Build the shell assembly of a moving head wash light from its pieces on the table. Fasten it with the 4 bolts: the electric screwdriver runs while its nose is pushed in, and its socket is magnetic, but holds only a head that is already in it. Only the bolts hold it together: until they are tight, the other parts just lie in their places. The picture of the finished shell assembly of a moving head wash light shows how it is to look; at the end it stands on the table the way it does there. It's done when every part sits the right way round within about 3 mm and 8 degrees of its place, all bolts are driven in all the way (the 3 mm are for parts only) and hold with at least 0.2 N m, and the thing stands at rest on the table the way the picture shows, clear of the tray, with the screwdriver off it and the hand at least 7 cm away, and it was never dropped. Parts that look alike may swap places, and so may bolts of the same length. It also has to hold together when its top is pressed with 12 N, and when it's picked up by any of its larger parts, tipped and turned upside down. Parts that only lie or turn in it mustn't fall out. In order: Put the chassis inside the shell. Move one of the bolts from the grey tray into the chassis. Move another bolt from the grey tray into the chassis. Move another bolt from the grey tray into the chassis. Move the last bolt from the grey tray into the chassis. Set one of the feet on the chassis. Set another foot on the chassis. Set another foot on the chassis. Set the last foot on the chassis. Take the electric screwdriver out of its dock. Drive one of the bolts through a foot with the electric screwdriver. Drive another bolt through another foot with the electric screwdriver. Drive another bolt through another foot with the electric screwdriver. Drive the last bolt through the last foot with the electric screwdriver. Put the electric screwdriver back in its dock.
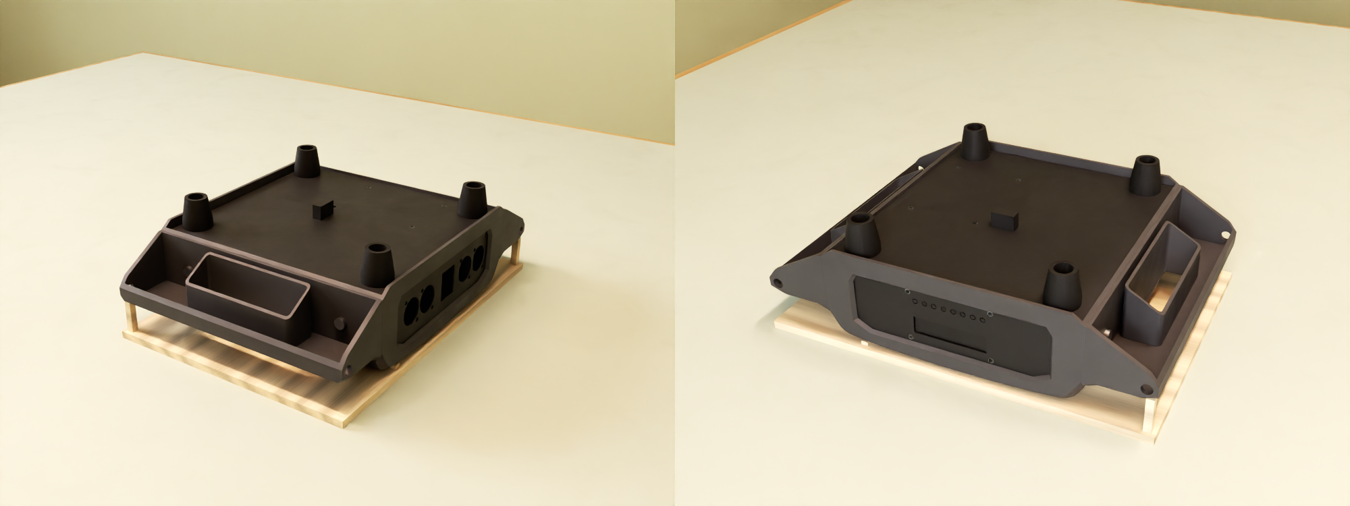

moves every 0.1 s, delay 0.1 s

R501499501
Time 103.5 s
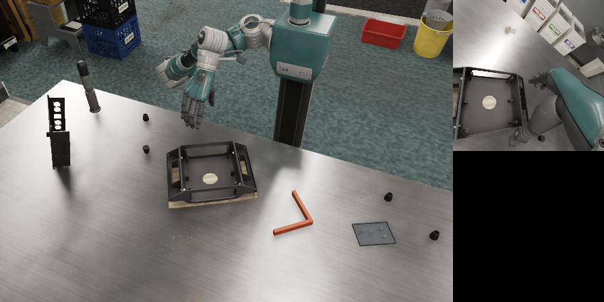C545 R481689479500600500461501408096t515488623i521606624m504606625r487607622l472604602e449697546

hold
hold
R502500500
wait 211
Re496494506
Re489482514
Re485473520
R501499501e486471521
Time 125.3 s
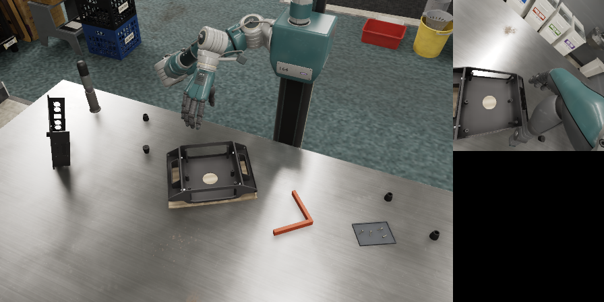C545 R482690479500600501461501408096t515488623i521606624m504606625r487607622l472604602e447694548

Re489471520
Re491471519
Re492472519
Re494473517
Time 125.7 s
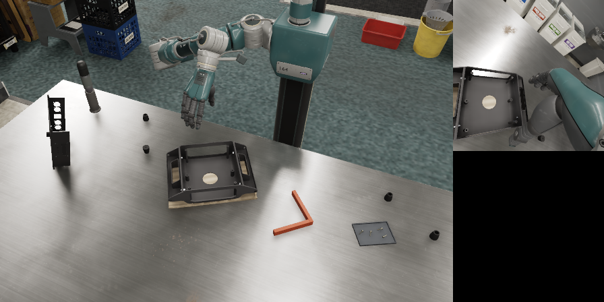C545 R481689479500600501461501408096t515488623i521606624m504606625r487607622l472604602e443681556

Re496474516
Re497474515
Re498479512
hold
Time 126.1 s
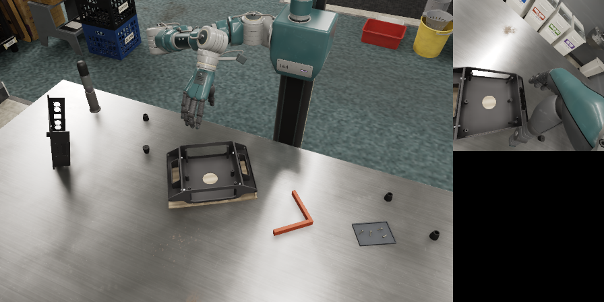C545 R481689479500600501461501408096t515488623i521606624m504606625r487607622l472604602e441670562

hold
hold
hold
hold
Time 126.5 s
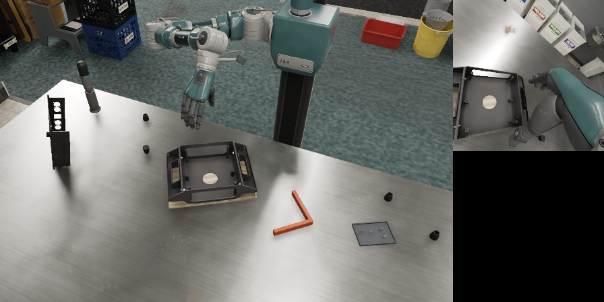C545 R481690480500600501461501408096t515488623i521606624m504606625r487607622l472604602e440667563

hold
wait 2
B500497501
B499492502
B499485503
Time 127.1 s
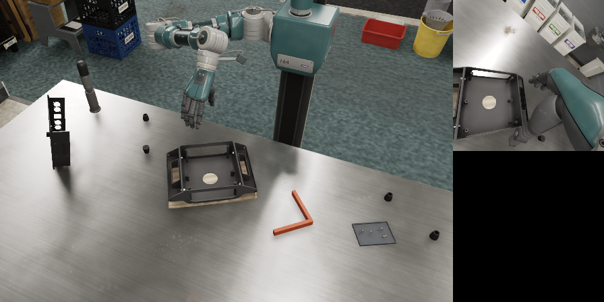C545 R481689479500600500461501408096t515488623i521606624m504606625r487607622l472604602e440667563

B498478504
B498471506
B497465508
B497460508
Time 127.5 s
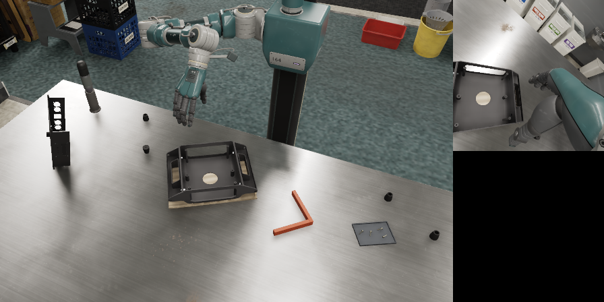C545 R474689483500600500462501407096t515488623i521606624m504606625r487607622l472604602e433667566

B497455509
B497452510
B496449511
B496447511
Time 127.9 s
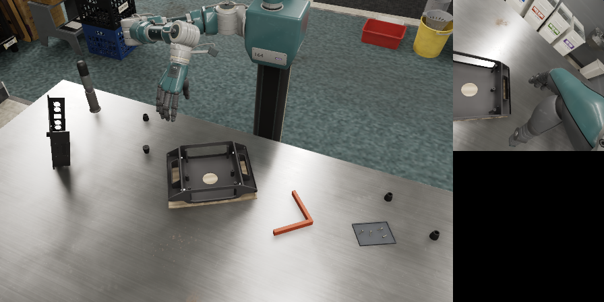C545 R459689489500600500465501406096t515488623i521606624m504606625r487607622l472604602e417667570

B496445511
B496445511
B496446512
B496448511
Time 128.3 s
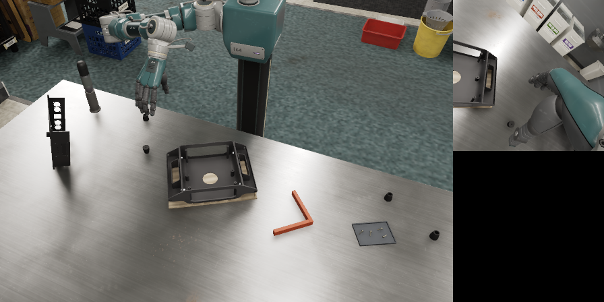C545 R442689496500600500468501405096t515488623i521606624m504606625r487607622l472604602e397667575

B497451511
B497454509
B497458509
B497463508
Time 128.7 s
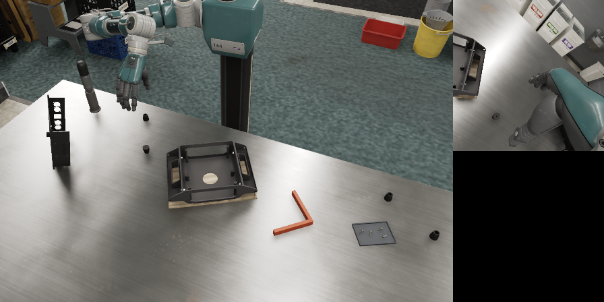C545 R424689502500600501471501404096t515488623i521606624m504606625r487607622l472604602e375667580

B497469507
B498475505
B498482504
B499488502
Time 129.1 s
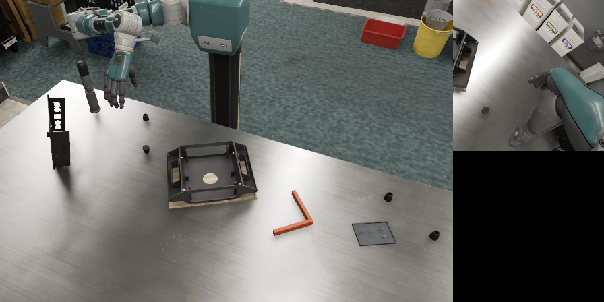C545 R416689505500600500473501404096t515488623i521606624m504606625r487607622l472604602e365667582

hold
B499496501
B498491503
B496483505
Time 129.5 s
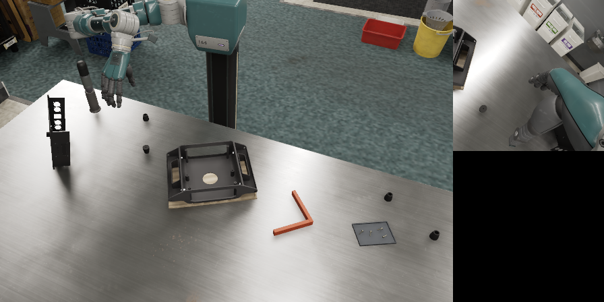C545 R415689505500600501473501404096t515488623i521606624m504606625r487607622l472604602e363667582

B495475506
B494469507
B492463509
B491458510
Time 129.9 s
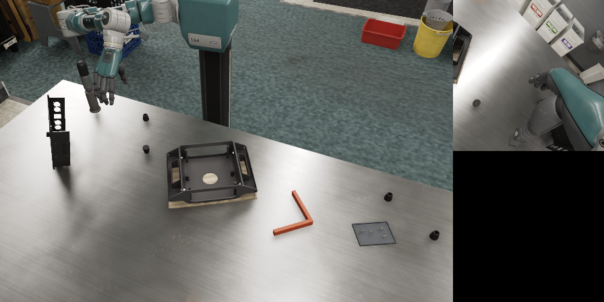C545 R406689509500600500475501403096t515488623i521606624m504606625r487607622l472604602e355667585

B490454512
B490450512
B489448513
B489446513
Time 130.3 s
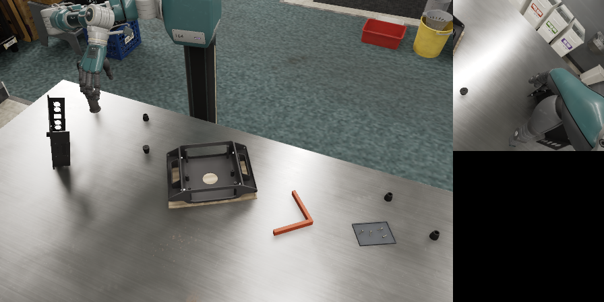C545 R392689515500600501478501402096t515488623i521606624m504606625r487607622l472604602e339667590

B489446514
B489446514
B490447513
B490449512
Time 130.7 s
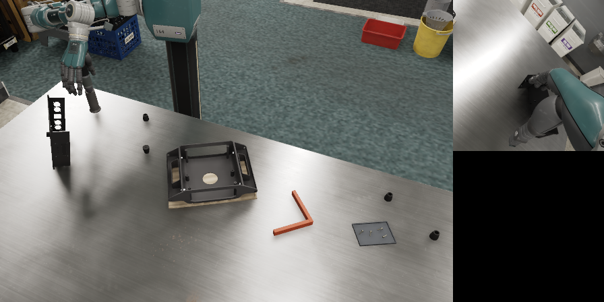C545 R376689522500600501482501402096t515488623i521606624m504606625r487607622l472604602e320667594

B490453511
B491457511
B492462510
B493468508
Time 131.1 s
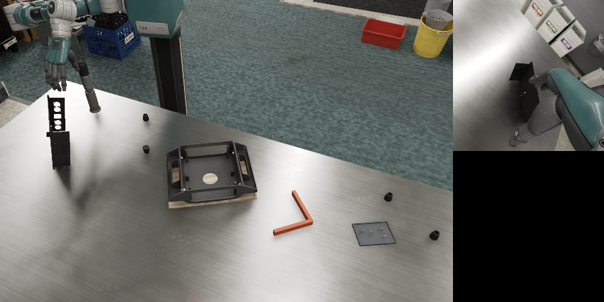C545 R361689528500600500485501401096t515488623i521606624m504606625r487607622l472604602e302667597

B494474506
B496480505
B497487504
hold
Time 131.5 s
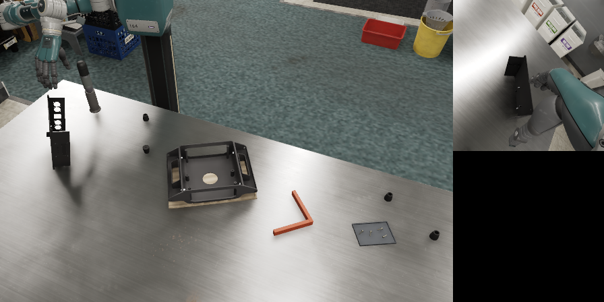C545 R353689530500600500487501401096t515488623i521606624m504606625r487607622l472604602e292667599

hold
hold
hold
hold
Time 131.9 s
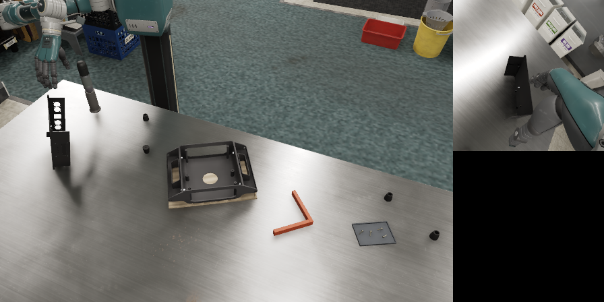C545 R354689530500600501487501401096t515488623i521606624m504606625r487607622l472604602e291667599

hold
hold
hold
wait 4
Rm500499500
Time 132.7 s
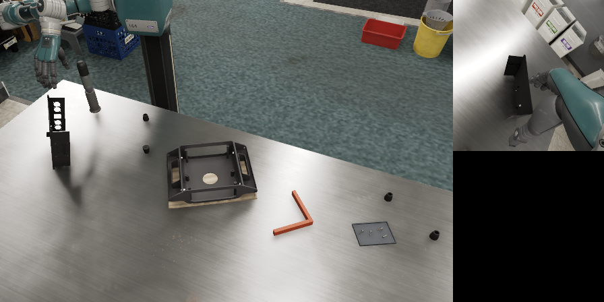C545 R353689530500600501487501401096t515488623i521606624m504606625r487607622l472604602e291667599

Ri498500500m500485500r500492501l500499501
Ri496500500m500453485r500462496l502480507
Ri495500500m501446465r502438471l505448498
Rm502460454r502448450l507438471
Ri498500500m502484466r503476452l505461452
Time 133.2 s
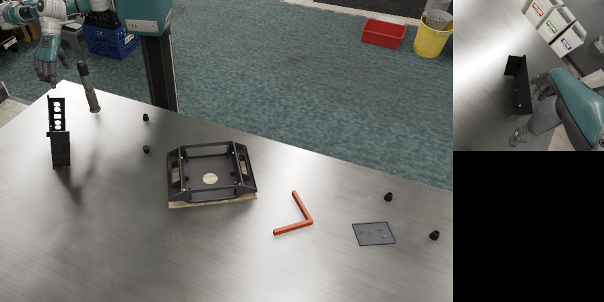C545 R353689530500600501487501401080t515488623i517606624m504560609r487564615l474578609e291667599

Rl502488465
Rm501499495l500501484
hold
Rm500500499r500500499l500501497
